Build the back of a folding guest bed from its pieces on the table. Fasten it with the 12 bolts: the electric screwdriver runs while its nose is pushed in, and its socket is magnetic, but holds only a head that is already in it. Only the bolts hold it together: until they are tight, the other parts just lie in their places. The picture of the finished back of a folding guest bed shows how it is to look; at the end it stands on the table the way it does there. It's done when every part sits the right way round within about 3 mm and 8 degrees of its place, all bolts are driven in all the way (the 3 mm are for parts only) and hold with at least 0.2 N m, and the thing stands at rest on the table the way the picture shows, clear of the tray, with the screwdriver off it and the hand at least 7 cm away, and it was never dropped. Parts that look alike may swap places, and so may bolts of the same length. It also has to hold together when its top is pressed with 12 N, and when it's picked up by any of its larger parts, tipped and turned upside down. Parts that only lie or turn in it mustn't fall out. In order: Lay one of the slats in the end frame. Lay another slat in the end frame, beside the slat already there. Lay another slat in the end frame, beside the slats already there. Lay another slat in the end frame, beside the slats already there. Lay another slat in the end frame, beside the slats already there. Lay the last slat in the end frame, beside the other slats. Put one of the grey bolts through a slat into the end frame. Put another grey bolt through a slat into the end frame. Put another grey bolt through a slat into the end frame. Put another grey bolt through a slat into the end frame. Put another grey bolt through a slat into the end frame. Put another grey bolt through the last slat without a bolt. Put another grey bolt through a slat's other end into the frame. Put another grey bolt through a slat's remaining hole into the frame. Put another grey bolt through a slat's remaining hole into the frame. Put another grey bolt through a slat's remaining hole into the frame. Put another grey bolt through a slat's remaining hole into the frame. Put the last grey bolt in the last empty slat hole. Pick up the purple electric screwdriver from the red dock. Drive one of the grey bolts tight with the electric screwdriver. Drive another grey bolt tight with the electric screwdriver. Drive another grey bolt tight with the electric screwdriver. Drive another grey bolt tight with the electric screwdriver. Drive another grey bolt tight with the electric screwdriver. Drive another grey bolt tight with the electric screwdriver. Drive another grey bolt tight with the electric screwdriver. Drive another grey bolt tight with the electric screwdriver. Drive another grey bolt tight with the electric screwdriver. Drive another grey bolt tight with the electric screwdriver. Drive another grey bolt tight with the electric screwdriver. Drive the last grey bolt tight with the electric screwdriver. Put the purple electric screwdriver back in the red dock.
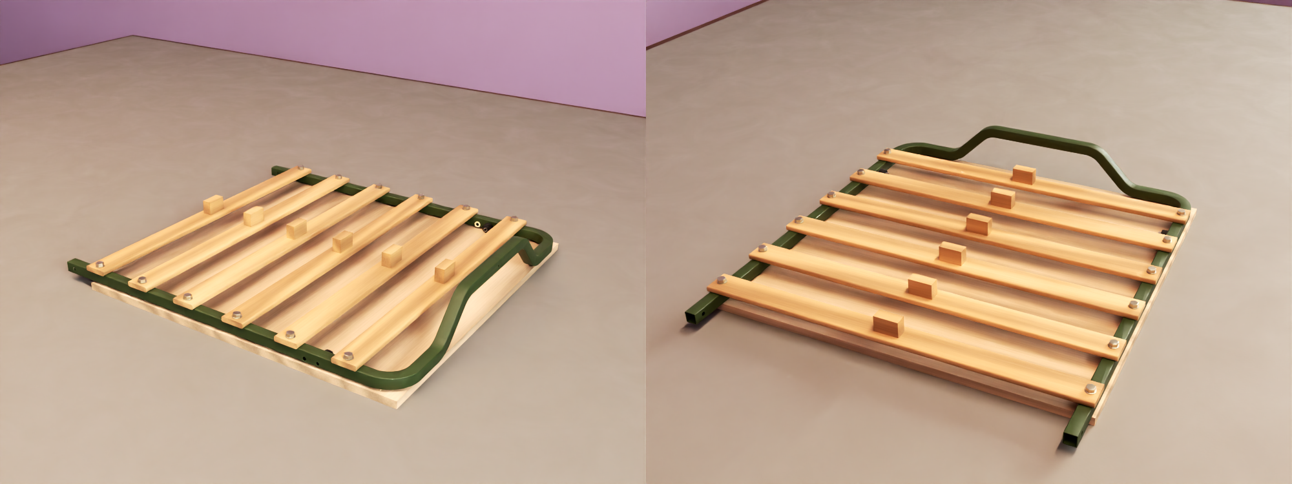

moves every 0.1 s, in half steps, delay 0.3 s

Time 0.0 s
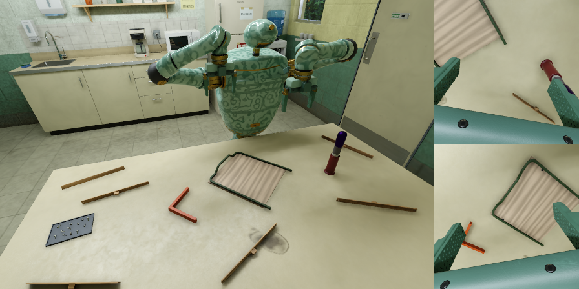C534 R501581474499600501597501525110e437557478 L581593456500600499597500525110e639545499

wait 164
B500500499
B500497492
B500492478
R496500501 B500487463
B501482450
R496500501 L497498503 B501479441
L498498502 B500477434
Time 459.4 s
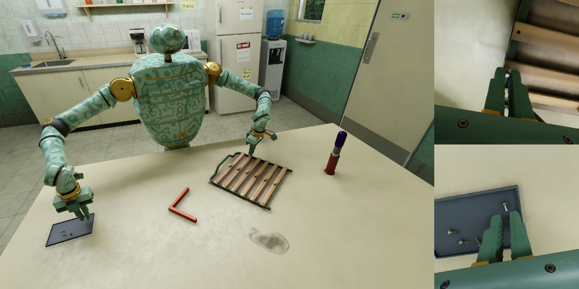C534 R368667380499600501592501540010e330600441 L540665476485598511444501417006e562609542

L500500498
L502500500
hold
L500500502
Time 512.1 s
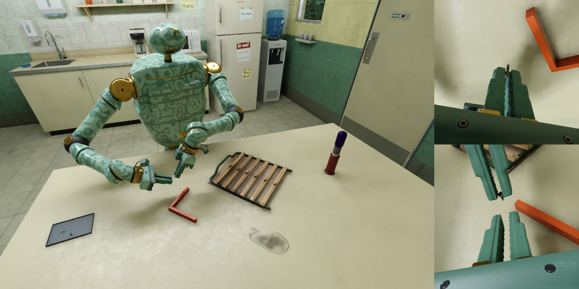C534 R443656416580551530531508405008e339619442 L452651420453587483534500406006e519614489

R430504465538544539500 L579502531500476500500
R428504463536548539500 L581504531500474500500
R428504463536550539500 L584506534500474500500e559514560
R430502463533552538500 L587506540500474500500
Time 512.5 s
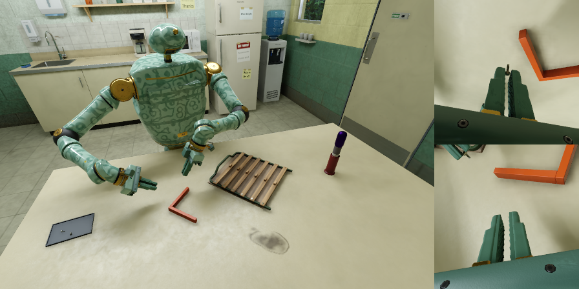C534 R428657408571565525497538408008e333609442 L464651425456587477546500411006e532616497

R432502464531556536500 L589504539502474502500
R430502465528558535500 L590498533502474500500
R428502463526562535500 L588498533500474500500
R428500463526564533500 L586500534500476500500
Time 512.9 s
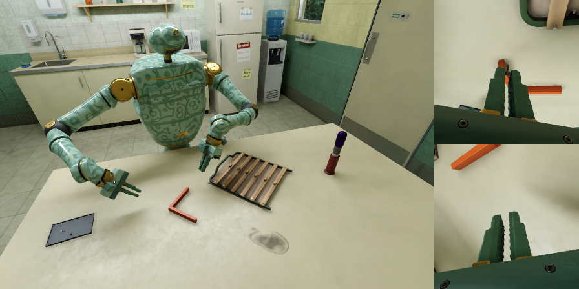C534 R412658400559579518451553431008e329601441 L483653433461586468563500422006e545618511

R428498463524566532500 L584500534500476500500
R428496465521568530500 L584500534502474500500
R428498465519570529500 L584502536502474500500
R429500461517572529500 L582506535500474500500
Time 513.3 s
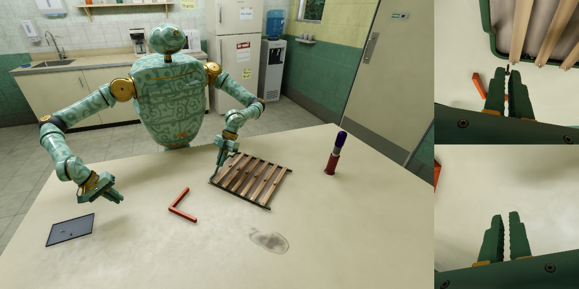C534 R396658391545589511415546475008e327595442 L503652440468586461577500436006e554616526

R432500462514574527500 L582508535500474500500
R432500464512576526500 L586506536500474500500
R430498465512576524500 L586504536500474500500
R430496463509578523500 L584506534500474500500
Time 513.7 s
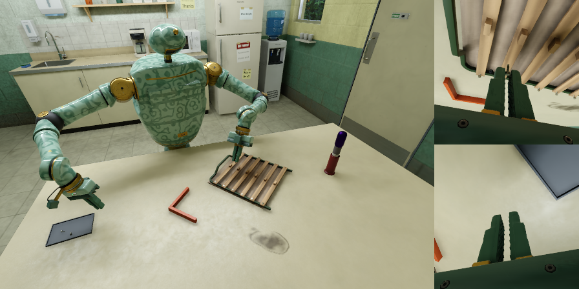C534 R380658383528596504408526531008e327593441 L521653447476586456588500453006e560613541

R430498463505578523500 L585506532500474500500
R430500465503576522500 L587504531500474500500
R444510472502564518500 L581504531500476500500
R461522480501546512500 L572504529500478498500
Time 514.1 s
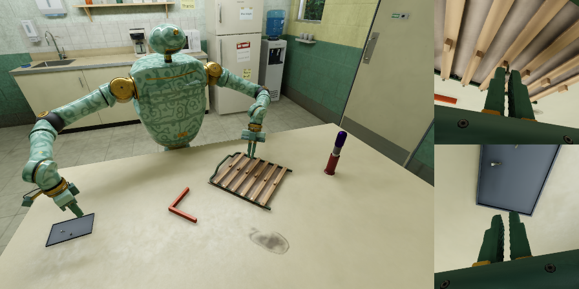C534 R364658375512599500440507580008e328594440 L540655455485586452596501472006e563608553

R477532489499526506500 L552514521502482498500
R491538498 L529526512502490500500
R498530500500502502500 L513526505500496500500
R500516502 L503518503
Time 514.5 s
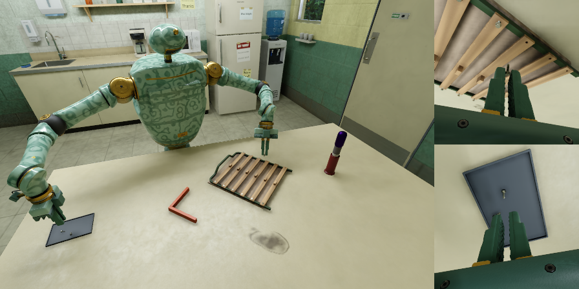C534 R352661369500600499478501598008e331597438 L557656461494586450599500489006e564605561

R500506502 L500508502
L498502500
hold
hold
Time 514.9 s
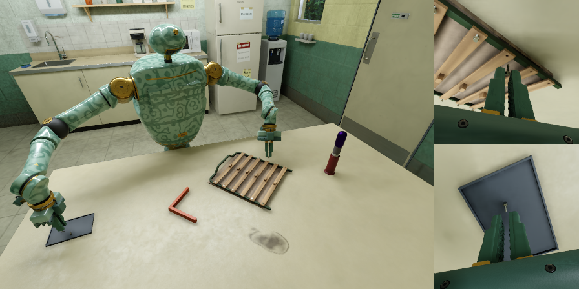C534 R352667369499600500481500598008e332599438 L560661462496587450600500492006e563606561

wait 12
L500500500
L500506500
L498514500
L498514500
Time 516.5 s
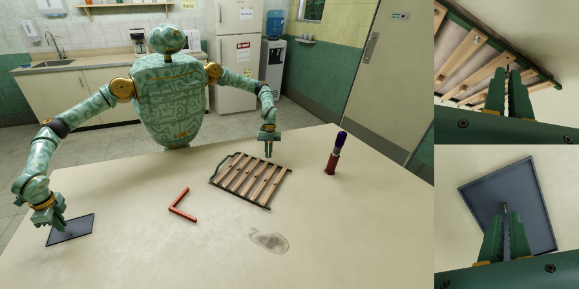C534 R352667369499600500480500598008e332599438 L560661462496587450600500492006e563606561

L500508498
hold
hold
hold
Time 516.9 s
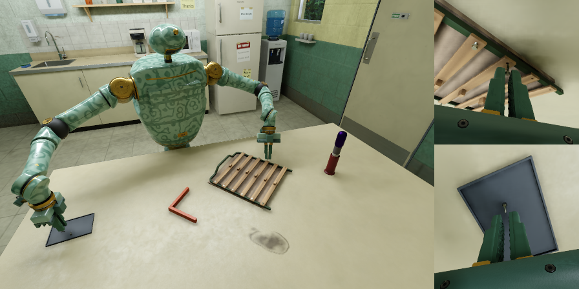C534 R352667369499600500480500598008e332599438 L560664462496587450600500492006e563607561

hold
hold
L500500502
L498502502
hold
L498502500
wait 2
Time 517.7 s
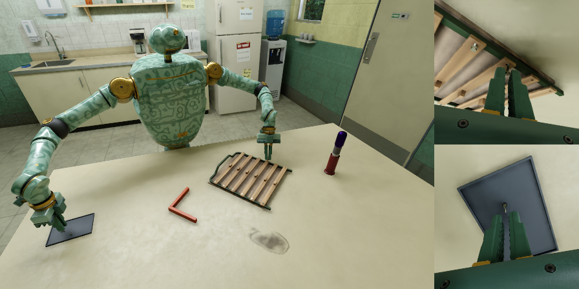C534 R352667369499600500480500598008e332599438 L559664462496587450600500492006e563607561

hold
hold
hold
hold
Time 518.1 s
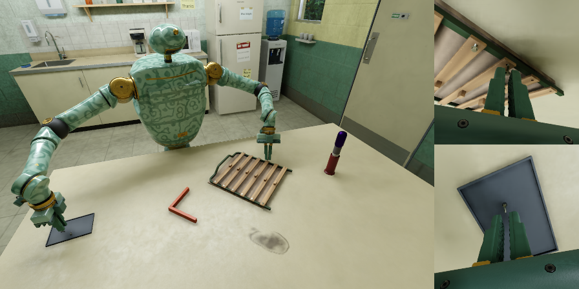C534 R352667369499600500480500598008e332599438 L559664462496587450600500492006e563607561

L500502502
hold
L500500502
hold
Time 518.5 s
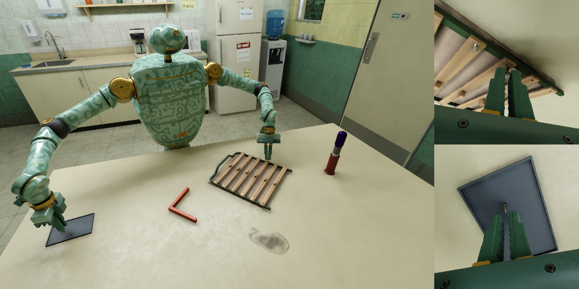C534 R352667369499600500480500598008e332599438 L559664462496586450600500492006e563607561

L500502500
L502502502
hold
L500500502
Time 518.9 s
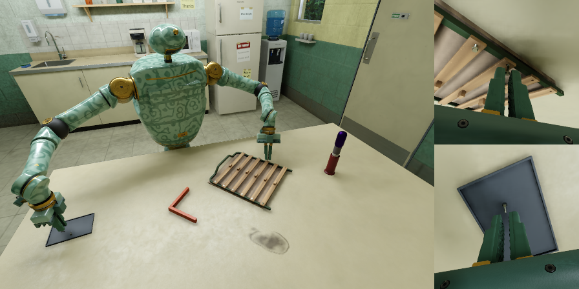C534 R352667369499600500480500598008e332599438 L559664462496586450600500492006e563607561

hold
L498502500
hold
hold
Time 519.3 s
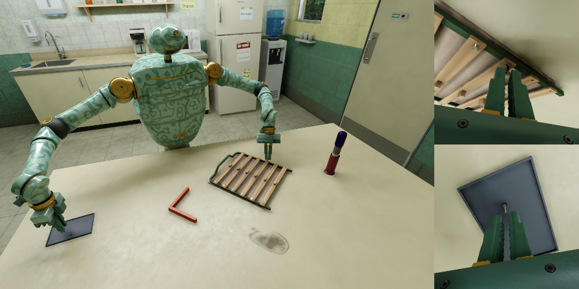C534 R352667369499600500480500598008e332599438 L559664462496586450600500492006e563607561

L500500498
hold
L502502500
hold
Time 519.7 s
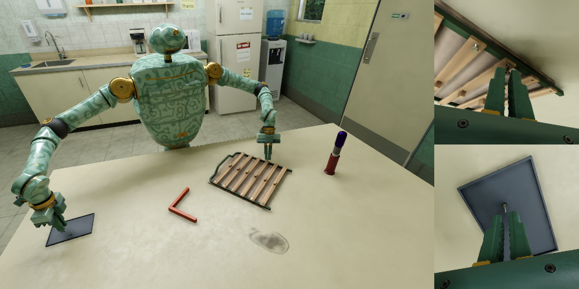C534 R352667369499600500480500598008e332599438 L559664462496587450600500492006e563607561

L502500500
hold
hold
hold
